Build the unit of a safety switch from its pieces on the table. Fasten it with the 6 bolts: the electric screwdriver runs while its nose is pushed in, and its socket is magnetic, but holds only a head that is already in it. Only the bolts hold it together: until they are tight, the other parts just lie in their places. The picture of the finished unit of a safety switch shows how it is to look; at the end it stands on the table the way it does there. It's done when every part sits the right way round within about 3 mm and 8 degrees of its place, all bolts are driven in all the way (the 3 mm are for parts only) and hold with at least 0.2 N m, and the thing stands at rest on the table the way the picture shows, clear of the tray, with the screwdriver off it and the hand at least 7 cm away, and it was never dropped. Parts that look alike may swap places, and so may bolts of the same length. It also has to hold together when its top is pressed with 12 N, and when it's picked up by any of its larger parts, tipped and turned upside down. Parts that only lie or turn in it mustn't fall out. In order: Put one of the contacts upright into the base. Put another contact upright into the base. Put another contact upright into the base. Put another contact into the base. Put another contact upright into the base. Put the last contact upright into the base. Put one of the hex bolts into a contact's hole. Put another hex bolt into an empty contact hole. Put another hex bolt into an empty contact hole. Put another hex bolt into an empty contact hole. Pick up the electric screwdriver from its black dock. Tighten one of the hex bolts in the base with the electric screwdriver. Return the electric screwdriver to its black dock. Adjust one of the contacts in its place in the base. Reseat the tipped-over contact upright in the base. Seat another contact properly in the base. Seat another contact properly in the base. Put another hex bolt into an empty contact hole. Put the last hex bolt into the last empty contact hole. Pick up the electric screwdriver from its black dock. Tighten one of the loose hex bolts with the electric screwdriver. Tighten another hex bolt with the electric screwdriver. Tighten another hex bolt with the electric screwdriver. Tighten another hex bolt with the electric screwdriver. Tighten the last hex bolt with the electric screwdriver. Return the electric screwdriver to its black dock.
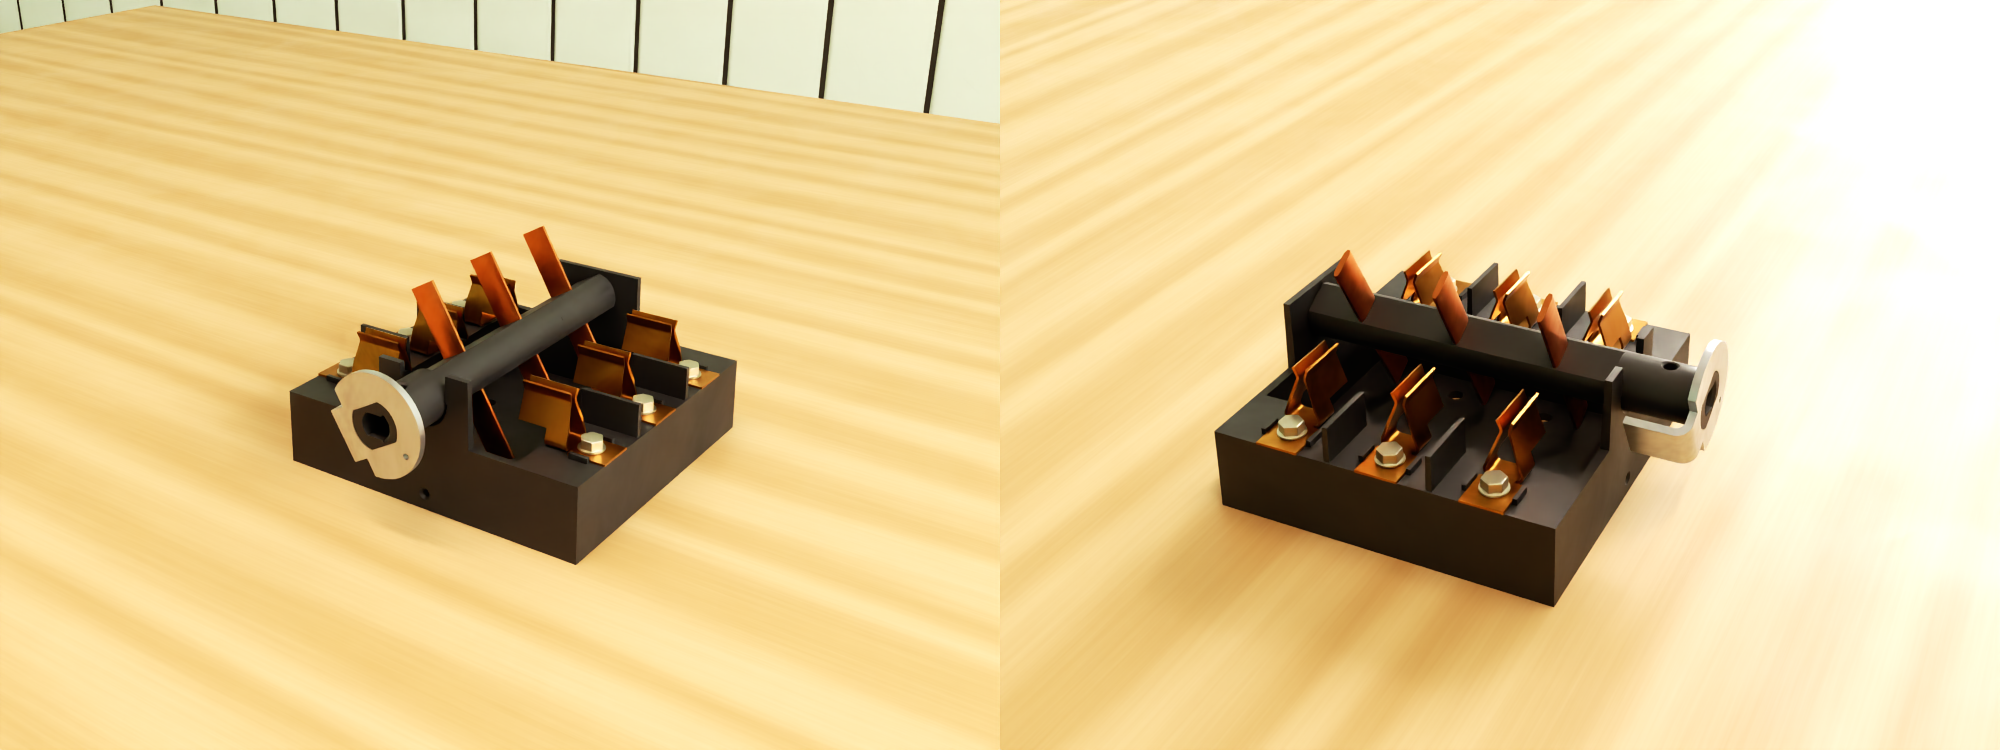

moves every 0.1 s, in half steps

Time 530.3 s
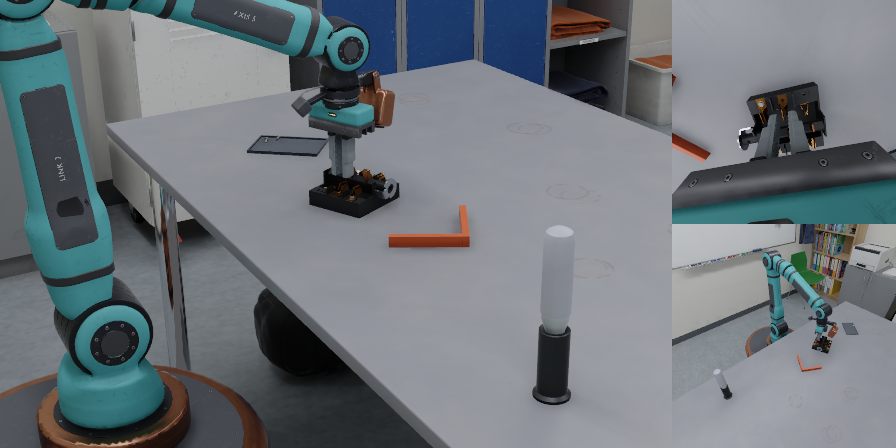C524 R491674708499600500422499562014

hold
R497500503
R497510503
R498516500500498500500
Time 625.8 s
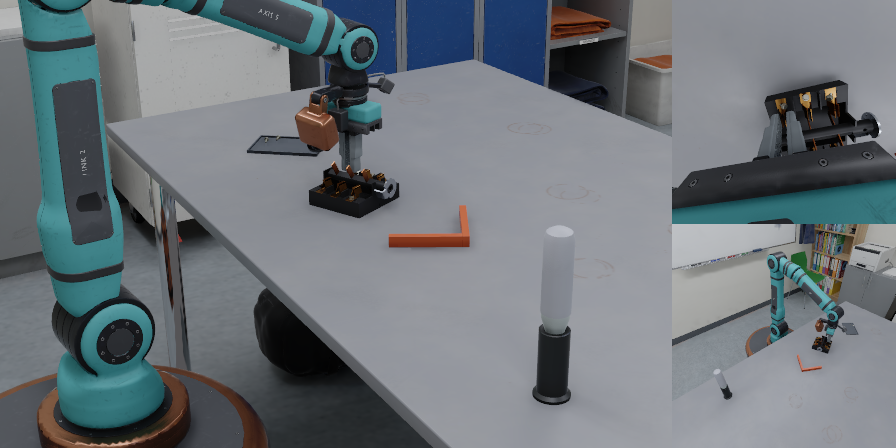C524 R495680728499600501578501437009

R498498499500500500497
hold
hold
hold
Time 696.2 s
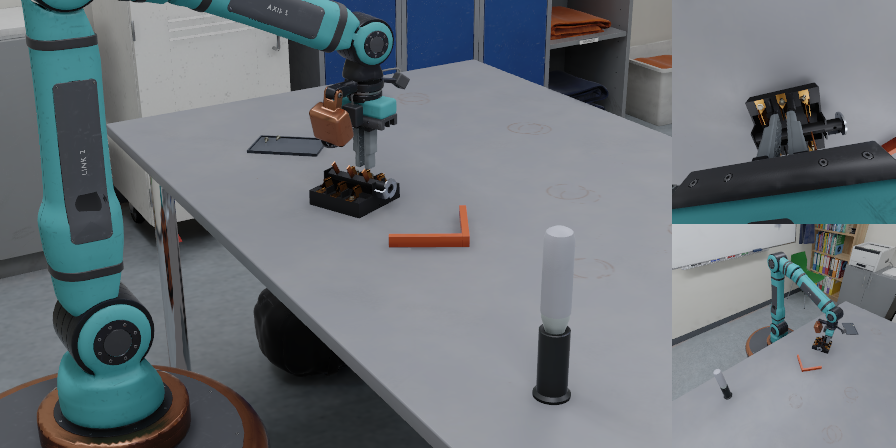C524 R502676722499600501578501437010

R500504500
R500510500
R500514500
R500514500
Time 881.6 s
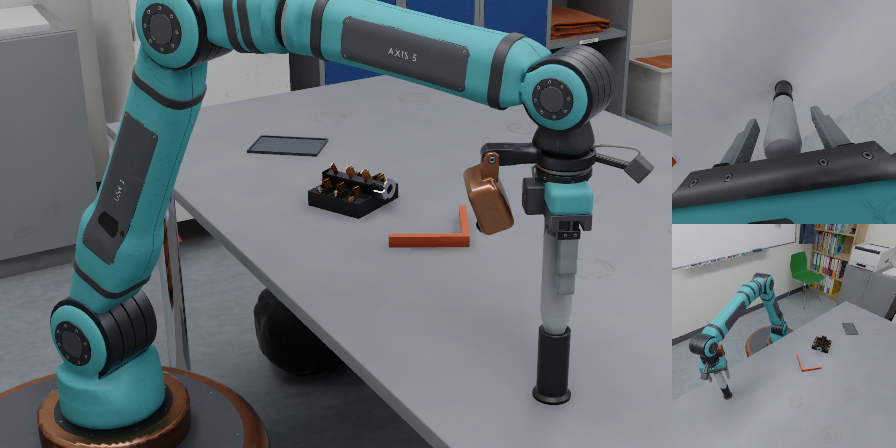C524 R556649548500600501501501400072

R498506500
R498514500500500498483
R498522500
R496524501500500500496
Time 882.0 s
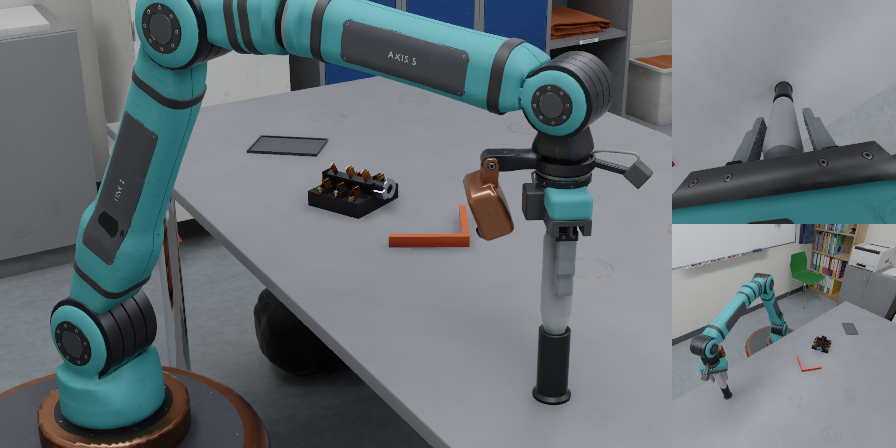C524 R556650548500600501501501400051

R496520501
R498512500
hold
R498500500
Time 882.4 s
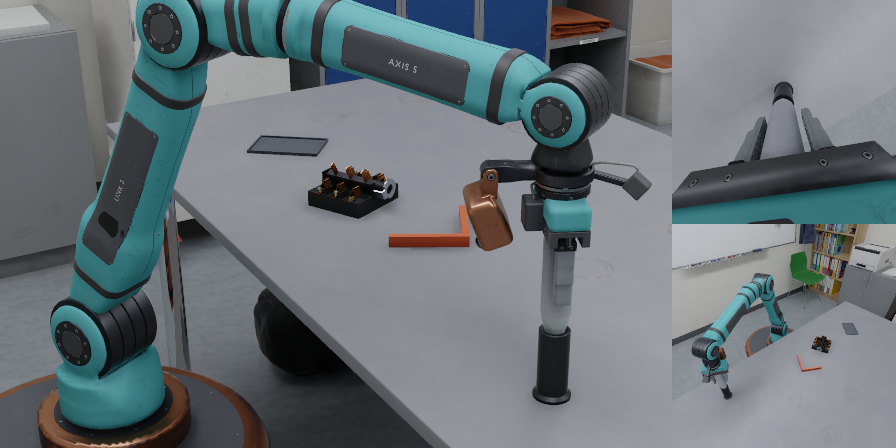C524 R556654548500600501501501400047

R498500500500500500460
R498500500500500500460
R498500499500500500462
hold
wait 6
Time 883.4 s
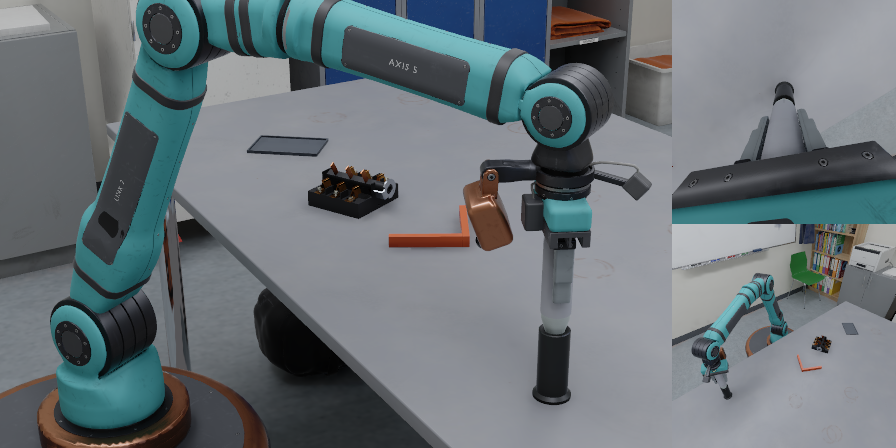C524 R556654548500600501501501400038

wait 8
R498494499
R498484499
R498462499
R500434500
R499406502500500498500
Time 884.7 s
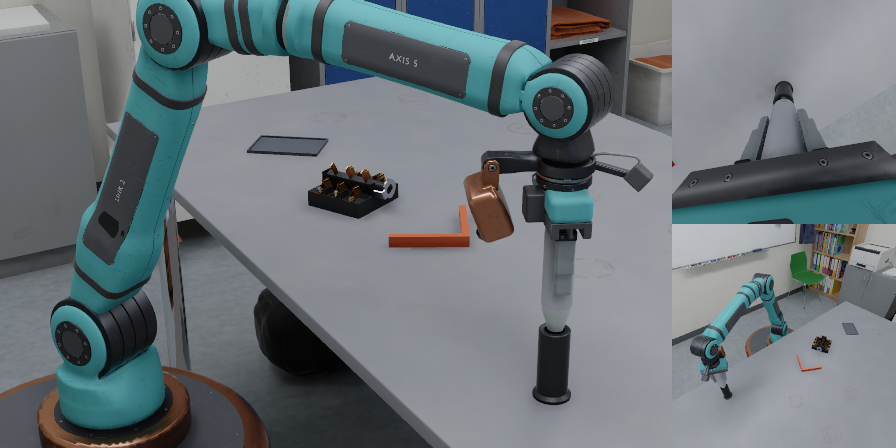C524 R556650548500600501501501400038

R499388502
R494386510
R488394519500496500500
R477416541500492500500
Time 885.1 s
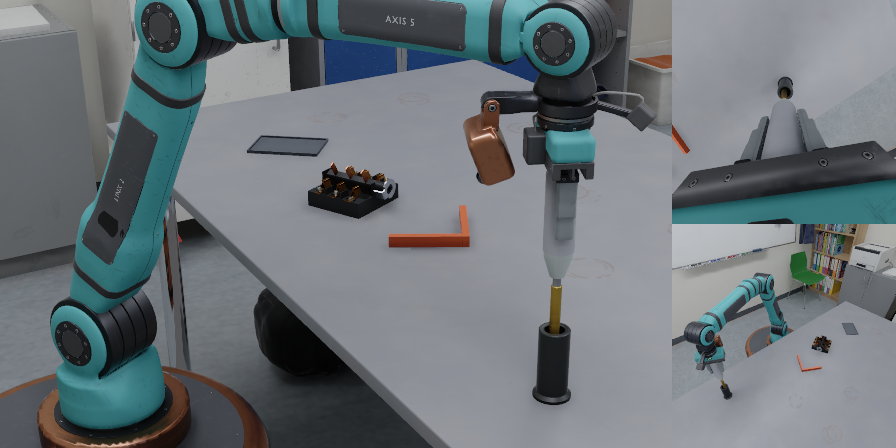C524 R555632549500600501501501400038

R466438562500488500500
R457460585500486500500
R450474601500484500500
R448484607500482500500
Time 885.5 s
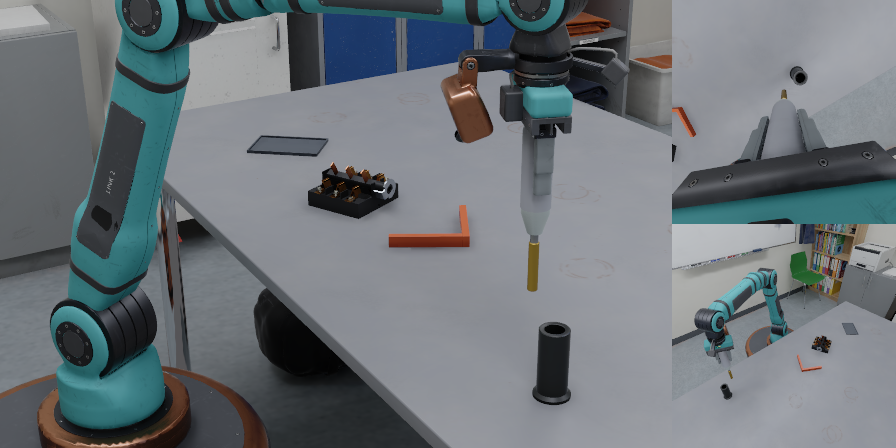C524 R549624562500600501509501400038

R448486609500482500500
R448488607502482500500
R446492606502480500500
R444496606502480500500
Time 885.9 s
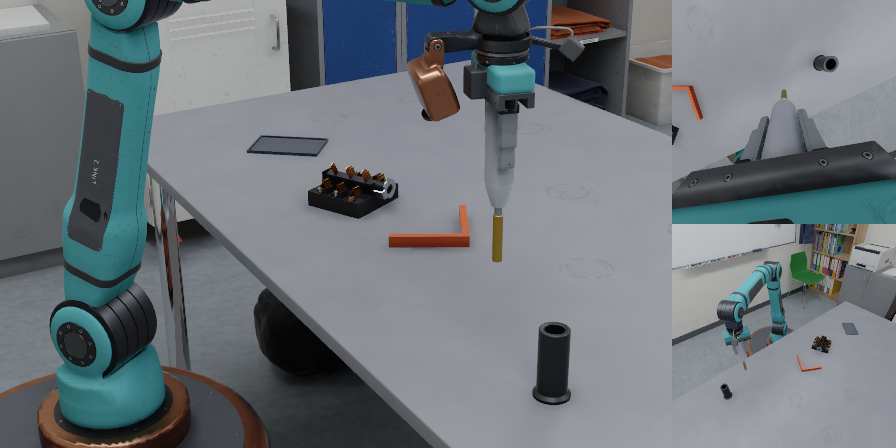C524 R541623581500600501520501402038

R442498609500480500500
R445500612500482500500
R445502612500482500500
R447506612502482500500
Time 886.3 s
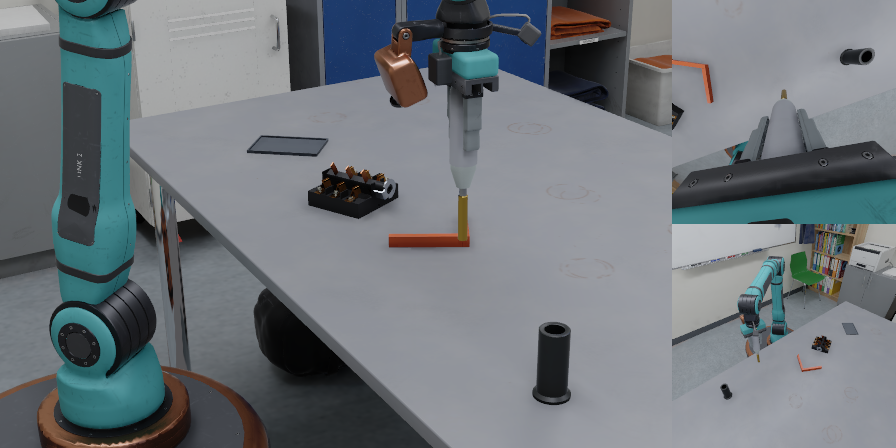C524 R531623600500600500531500405038

R447508610502480500500
R447508610502480500500
R445506610500480500500
R443504611500480500500
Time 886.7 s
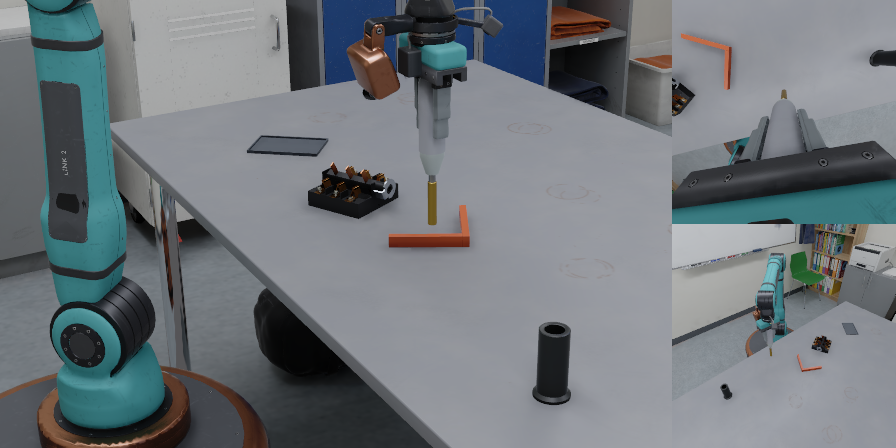C524 R522626619500600501542500409038

R443502611500480500500
R445504610502482500500
R447506612502482501500
R447508612502482501500
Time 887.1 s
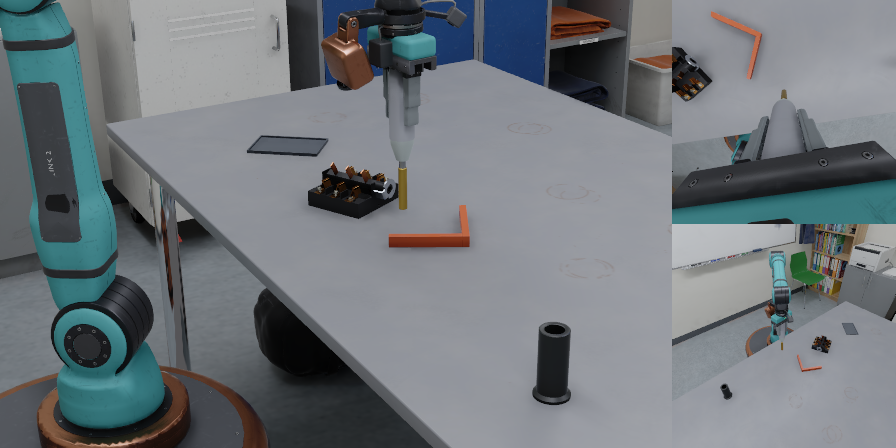C524 R514627636500600500551500414038

R447508612500480500500
R447508610502480500500
R447508610502480500500
R447510610502482501500
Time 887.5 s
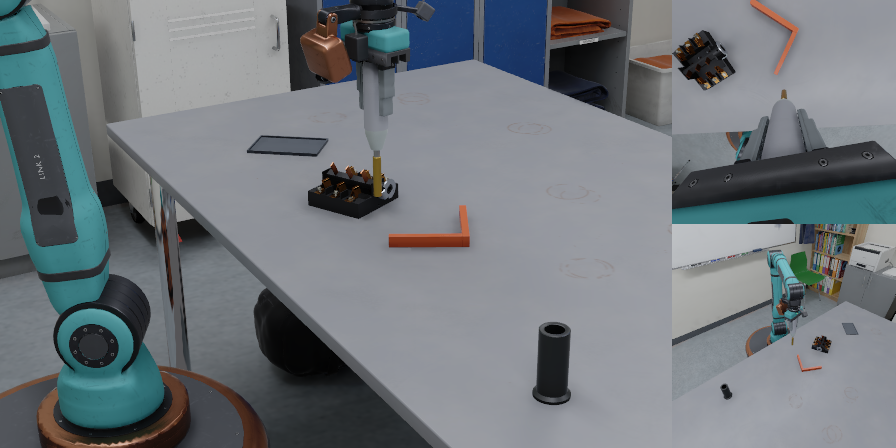C524 R504629658500600500561500421038

R446516608500482500500
R446520606502482500500
R446522606502480500500
R448524605502480501500
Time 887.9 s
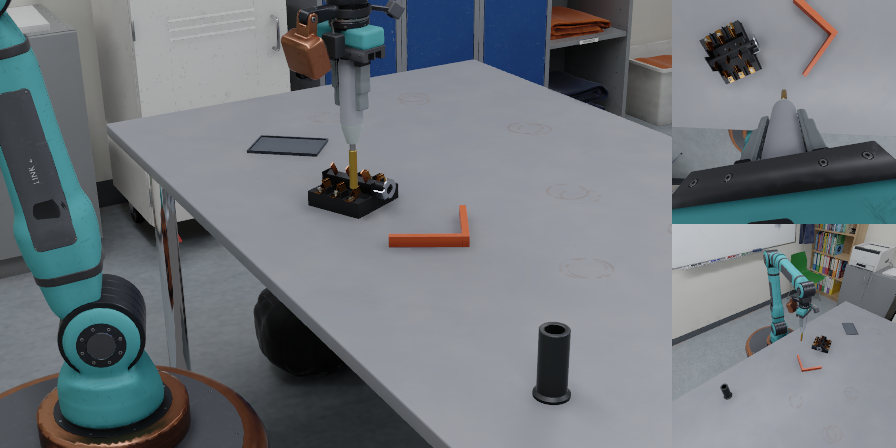C524 R495633677500600500570500428038

R450522607502482501500
R454524600502484501500
R463524591502486500500
R472528573500488500500
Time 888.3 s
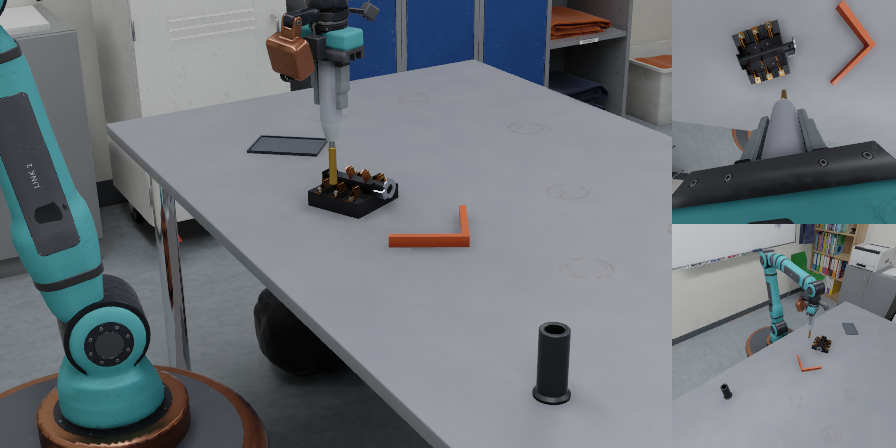C524 R487638694500600500577501436038

R486528553500492500500
R495524532
R502516516
R502508508
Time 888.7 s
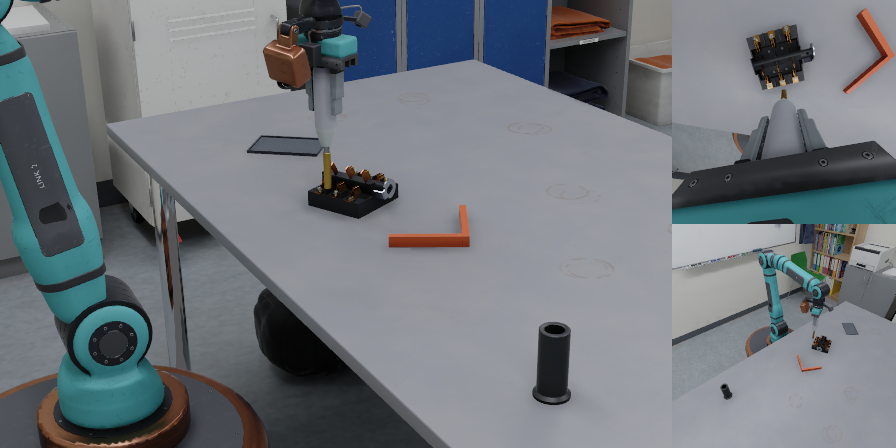C524 R485643701500600500579500438038

hold
R500498500
hold
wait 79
R500496502
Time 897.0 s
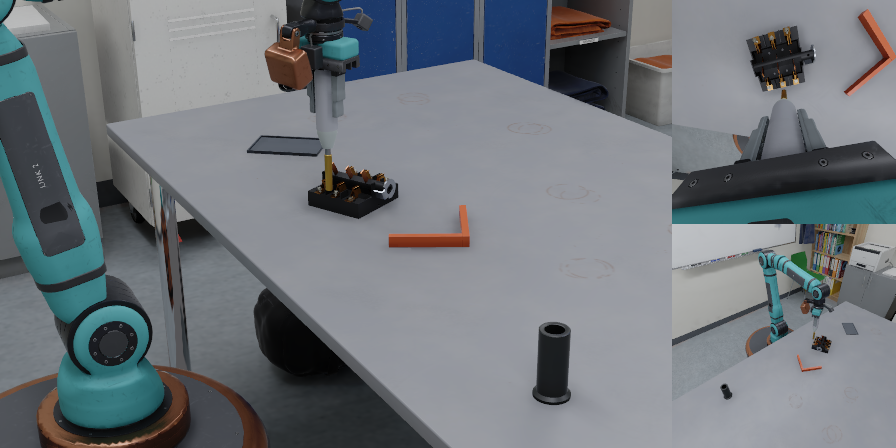C524 R485644702500600500579501438038

R503496505
R509498510
R512500516
R512500516
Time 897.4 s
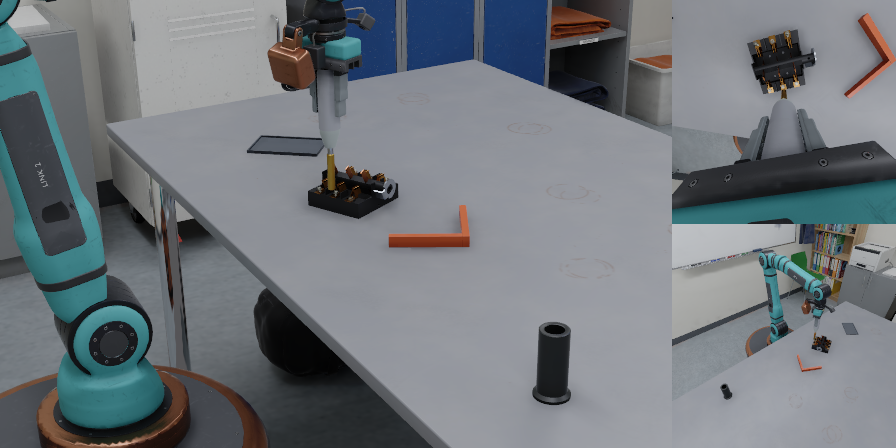C524 R486644703500600500579501438038

R509500512
R503500505
R500502502
R498502500
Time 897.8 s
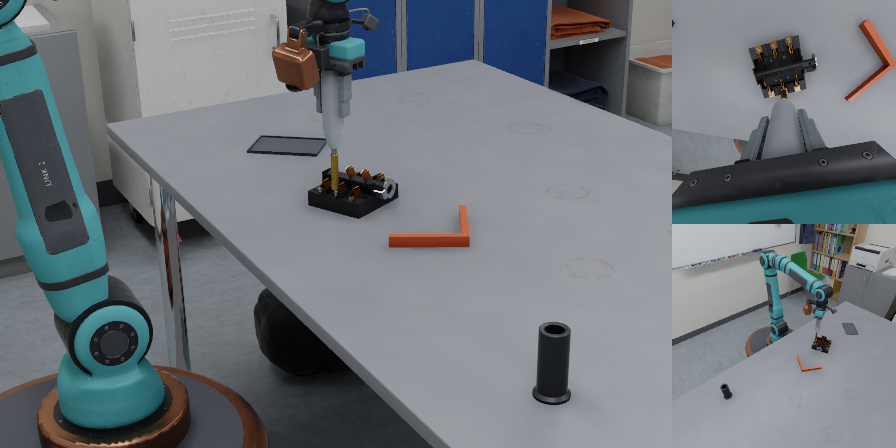C524 R488645705499600500579501438038

R498502499
R498502499
R500502498
R500502498
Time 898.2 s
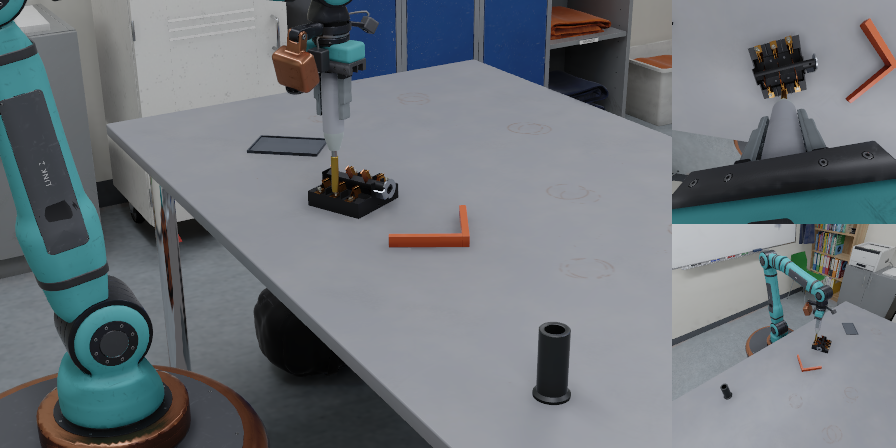C524 R488646705500600500579500438038

R498504499
R498506499
hold
hold
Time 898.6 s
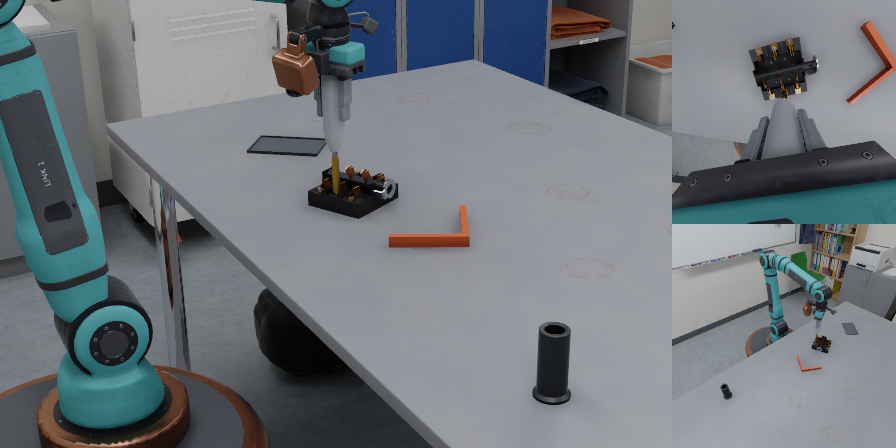C524 R488647705501600502579501438038

hold
hold
R497498497
hold
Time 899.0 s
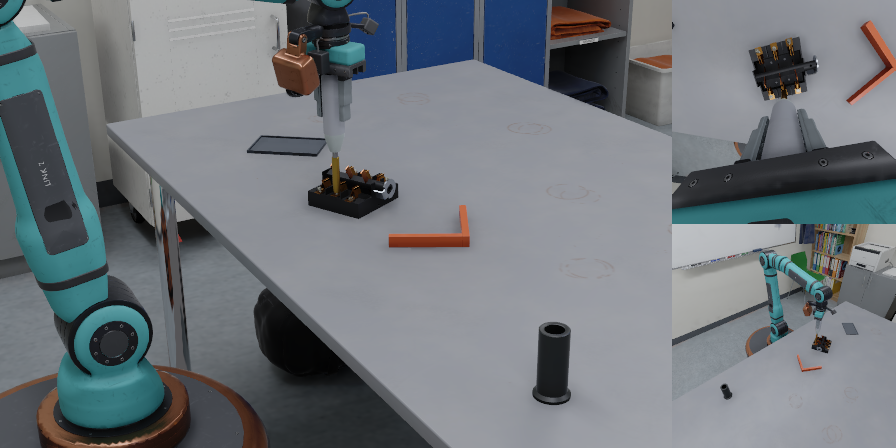C524 R488647705500600502579501438038

hold
R497498497
hold
hold
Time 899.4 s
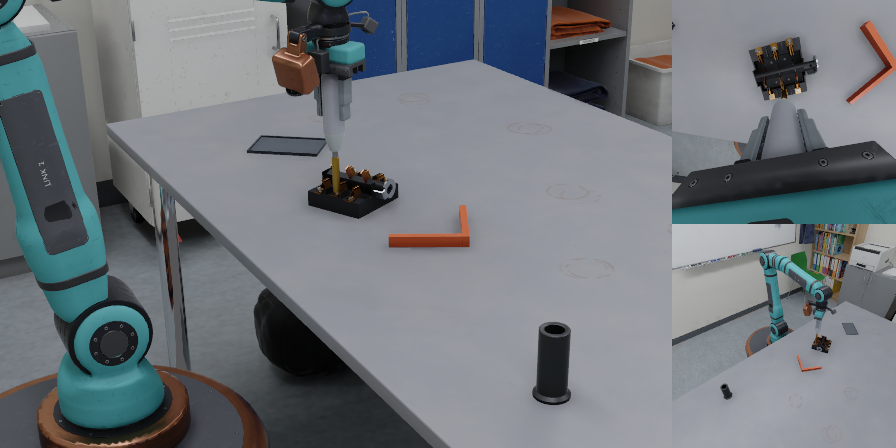C524 R488647705500600502579501438038

hold
hold
R498498499
R500496500
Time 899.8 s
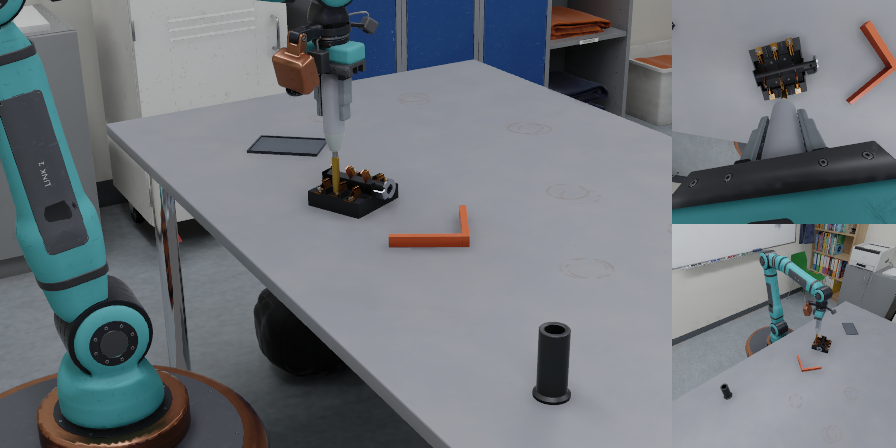C524 R488647705500600502579501438038

R500496498
R497496495
R496496493
R494496491
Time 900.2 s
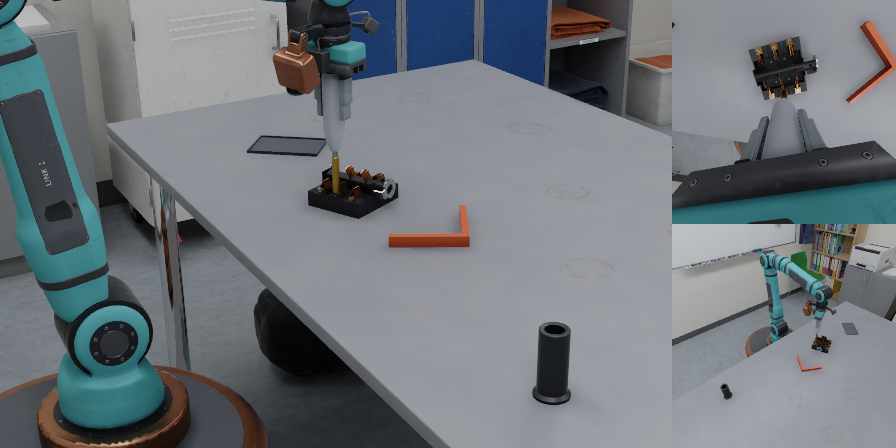C524 R488647705500600501579501438038

R494496493
R497494495
R497494497
R500492498
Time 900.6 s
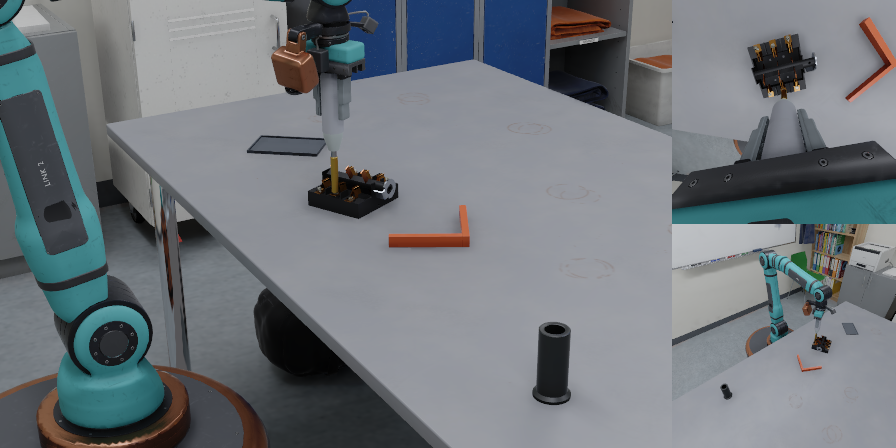C524 R488646704500600500579501438038

hold
R498492499
hold
hold
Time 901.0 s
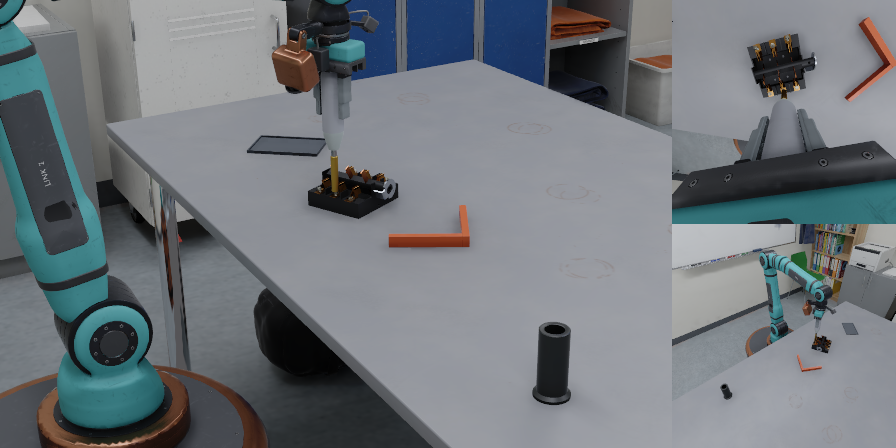C524 R488646704499600500579501438038

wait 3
R500494498
R500490498
R500488500
R500486500
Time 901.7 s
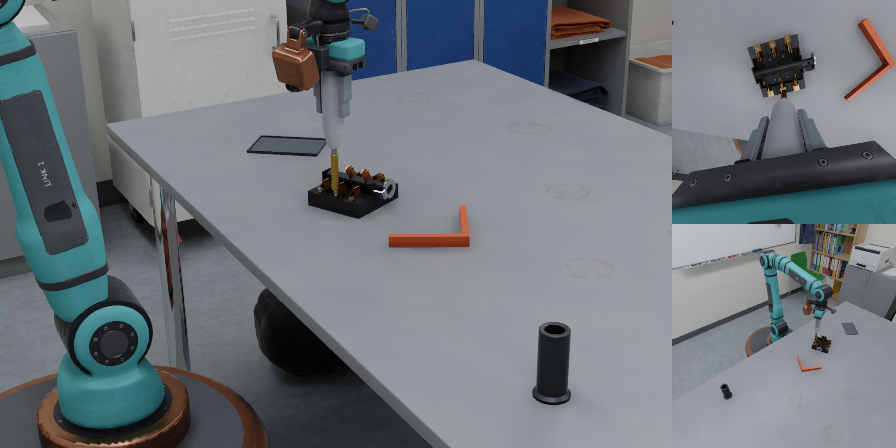C524 R488645704500600500579501438038

R500486500
R500486498
R495486495
R490488492
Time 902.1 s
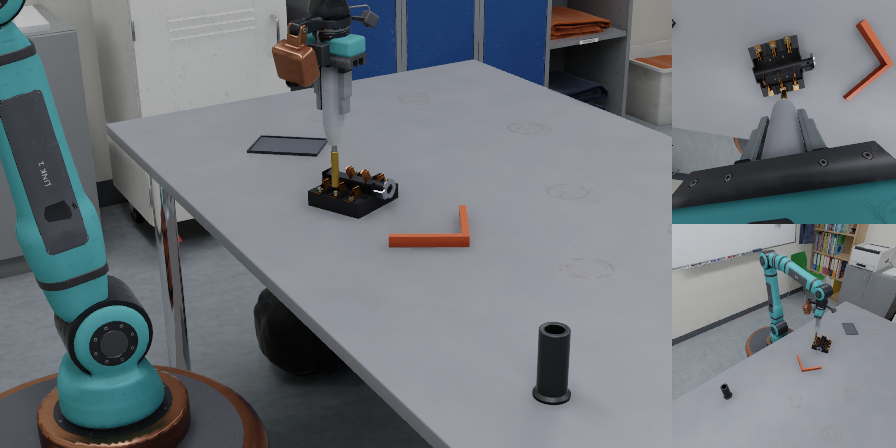C524 R488644704499600500579501438038

R486488487
R484490483
R484492485
hold
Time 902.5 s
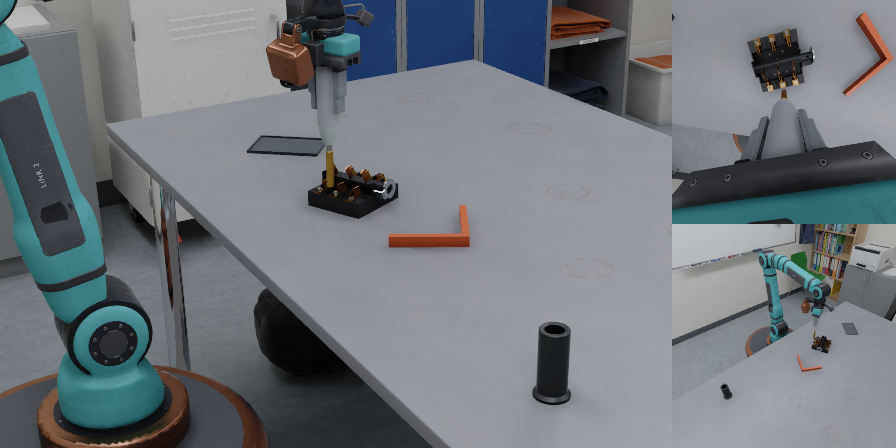C524 R486643702500600500579501438038

hold
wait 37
R500496500
R503498503
R506504509
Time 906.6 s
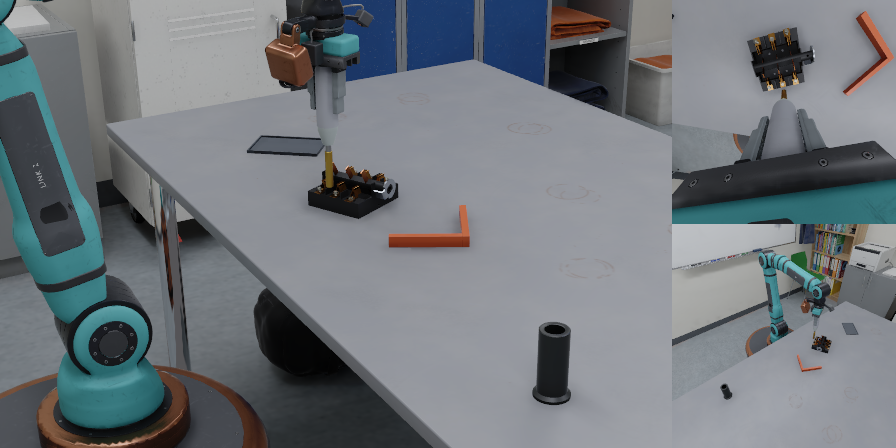C524 R486643702500600500579501438038

R510508514
R512510514
R509506510
R506502507
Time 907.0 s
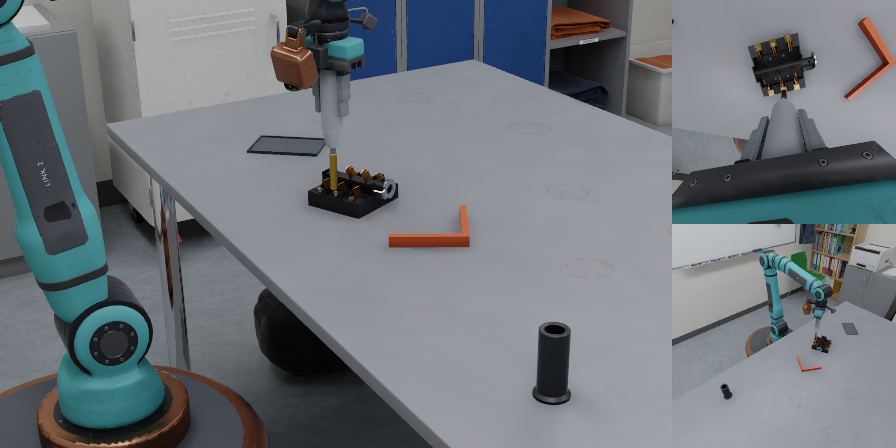C524 R488645704499600500579501438038

R501502504
R499502502
R498504500
R498502499
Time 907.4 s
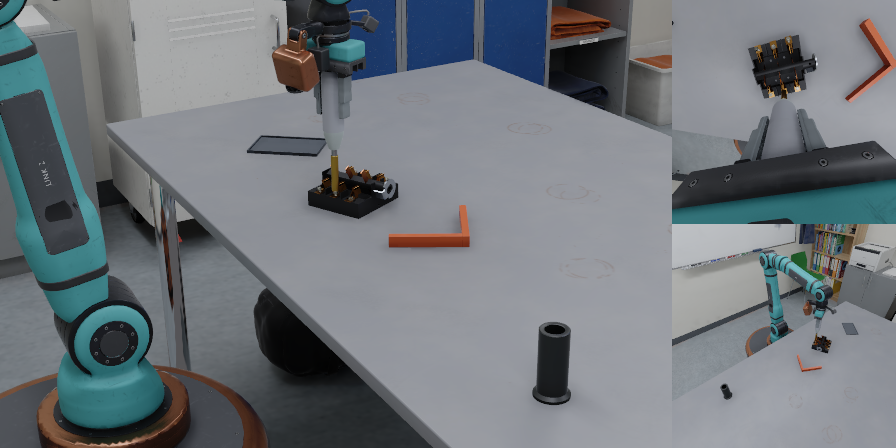C524 R488646705500600500579501438038

R500502498
R498502499
R498504499
R498502500
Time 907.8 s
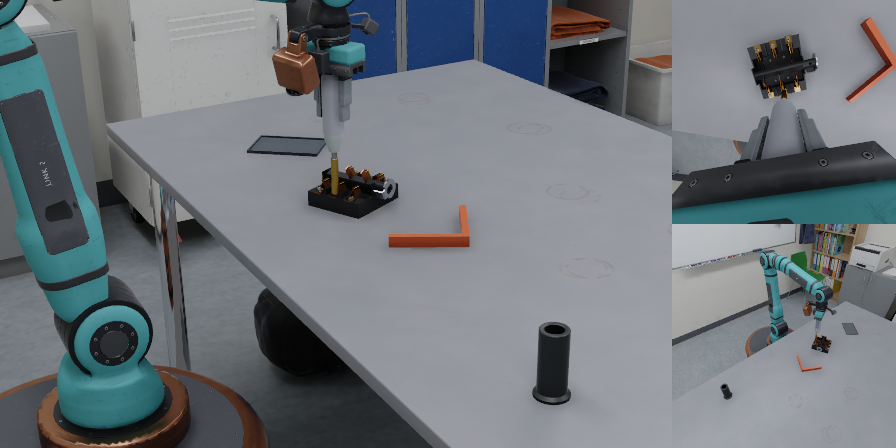C524 R488647705500600500579500438038

hold
R500502500
R498502499
R498500499
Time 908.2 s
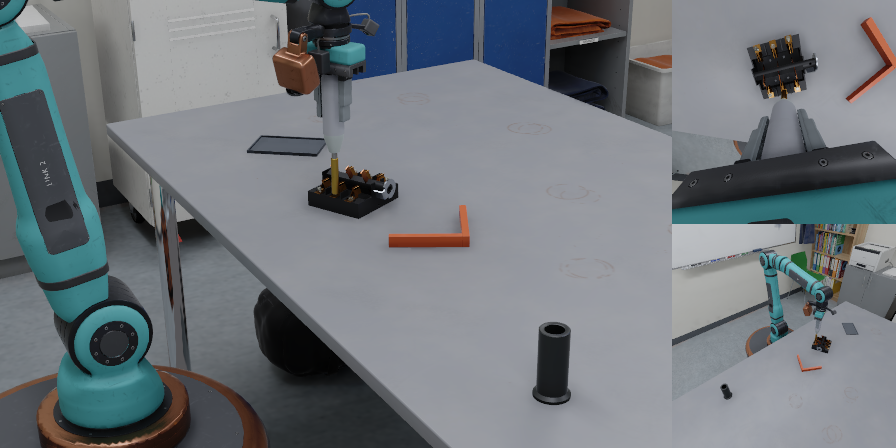C524 R488647705499600500579500438038

R498498499
R498496499
hold
hold
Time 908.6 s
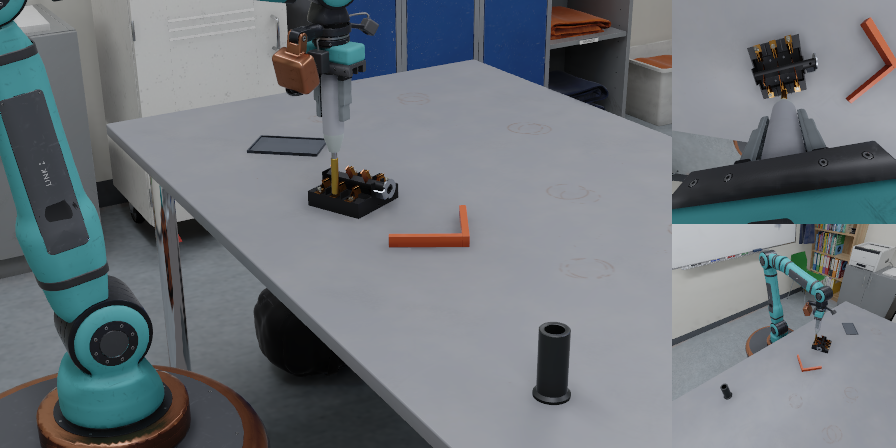C524 R488647705500600500579500438038

hold
hold
hold
hold
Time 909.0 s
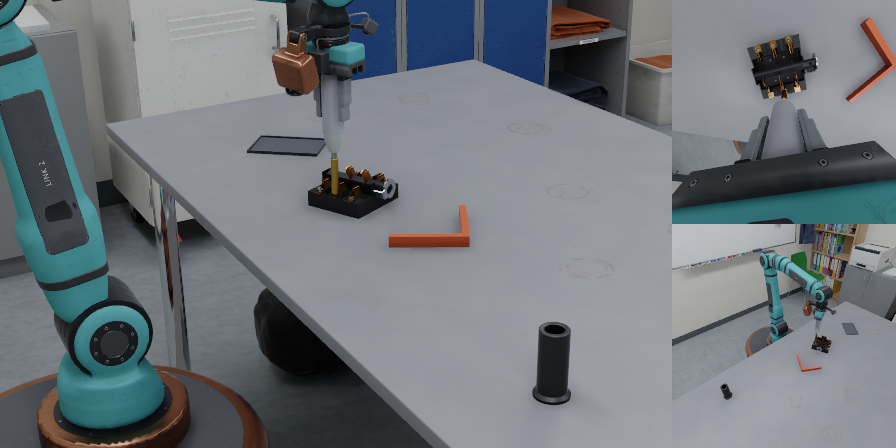C524 R488647705500600500579500438038

hold
R498500500
R498504500
R500506500
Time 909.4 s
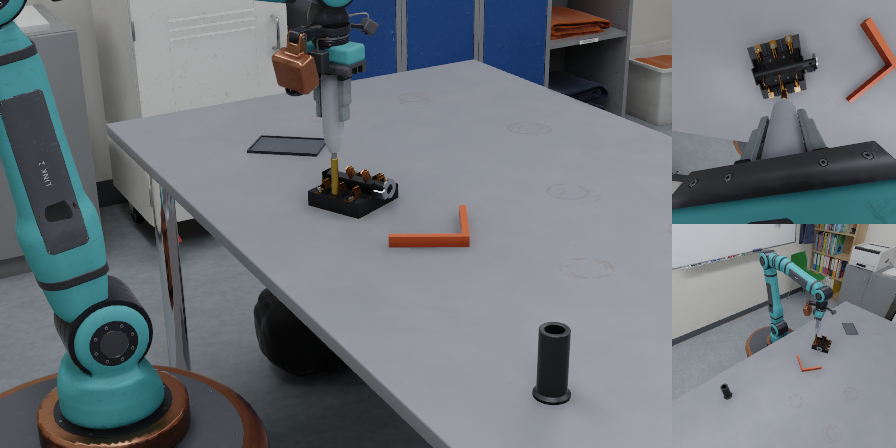C524 R488647705500600500579500438038

R500510498
R500510498
R498510499
R498510500
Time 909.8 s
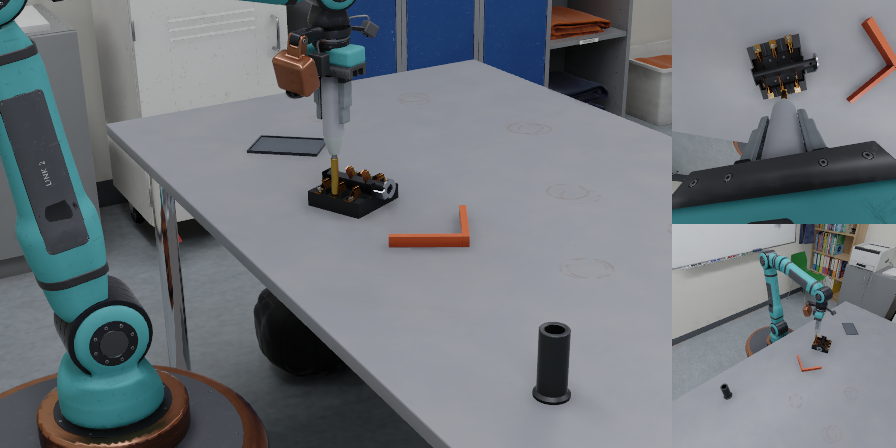C524 R488648705500600500579500438038

R498512500
hold
R500516498
hold
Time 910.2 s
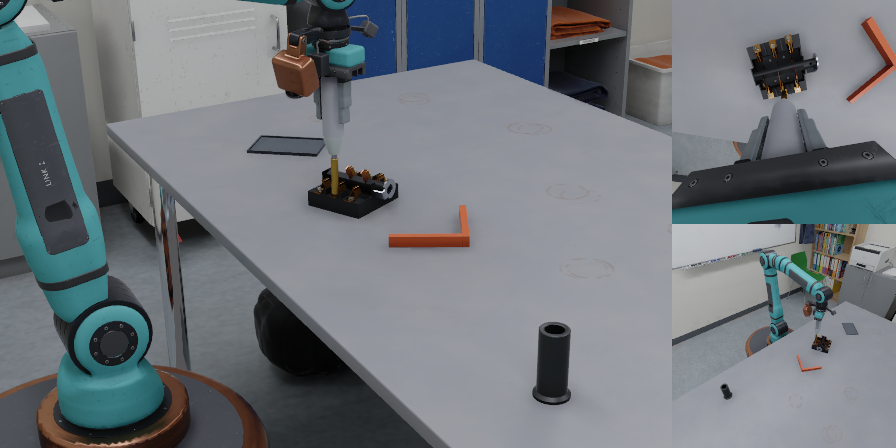C524 R488648705500600500579500438038

R500518500
hold
R500518500
hold
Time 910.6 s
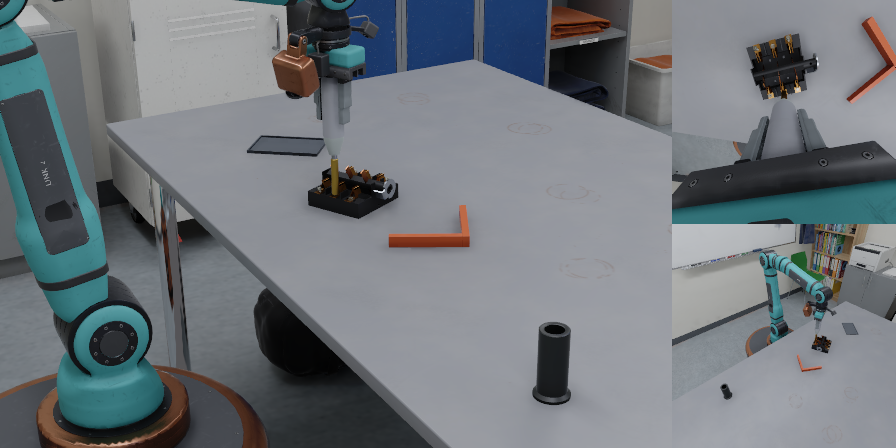C524 R488648705500600500579500438038

hold
hold
hold
hold
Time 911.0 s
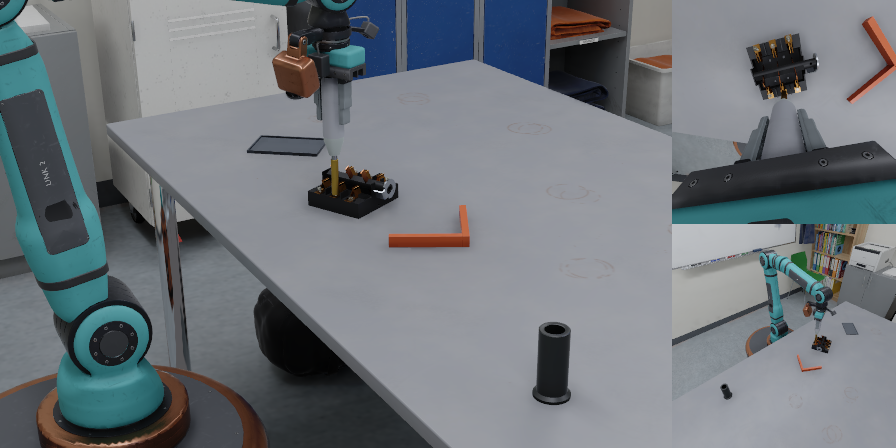C524 R488649705500600500579500438038

hold
hold
hold
hold
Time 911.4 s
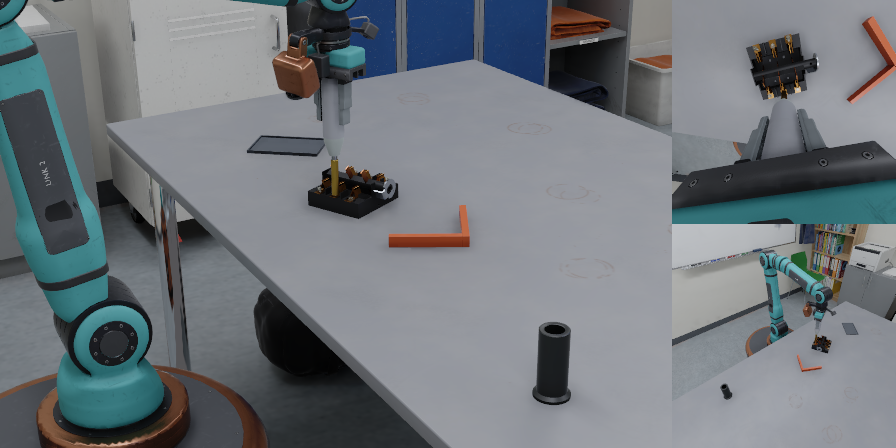C524 R488649705499600500579500438038

hold
hold
hold
hold
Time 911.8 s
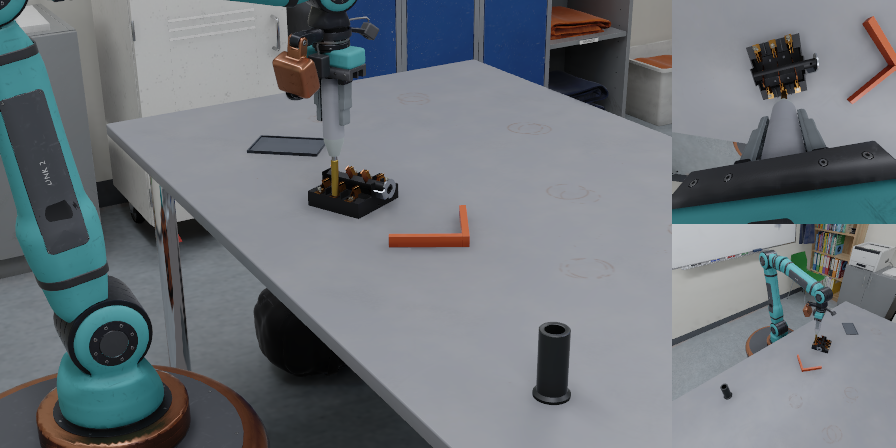C524 R488649705499600500579500438038

hold
hold
hold
hold
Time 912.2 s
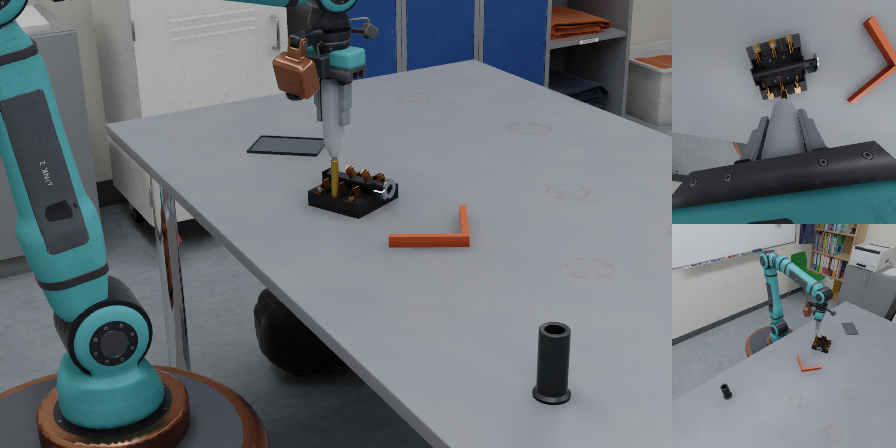C524 R488649705500600500579500438037

hold
hold
R498512499502500500500
hold
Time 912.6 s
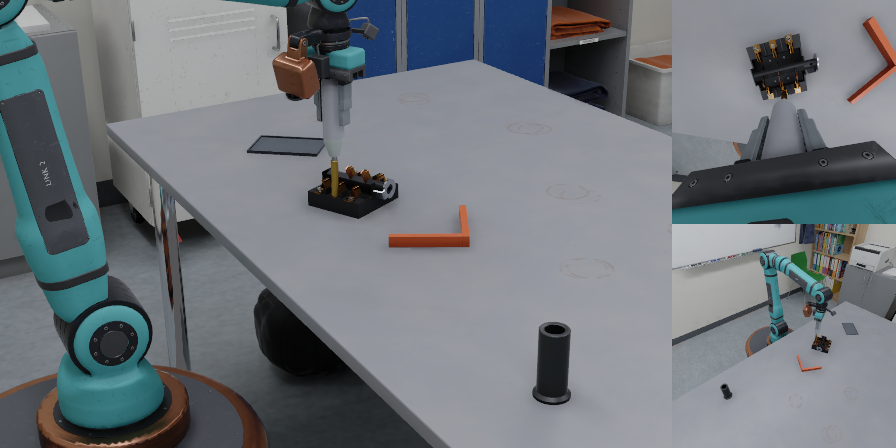C524 R488649705500600500579500439038

hold
R500512500
hold
hold
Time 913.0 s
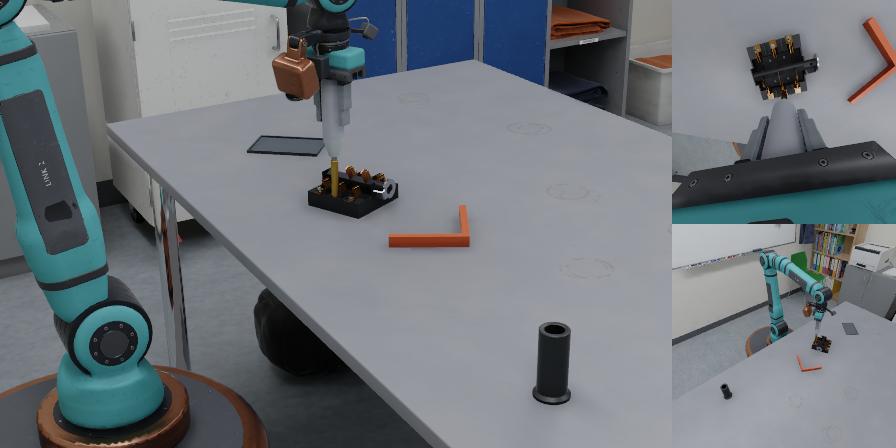C524 R488649705500600500579500439038

hold
hold
hold
hold
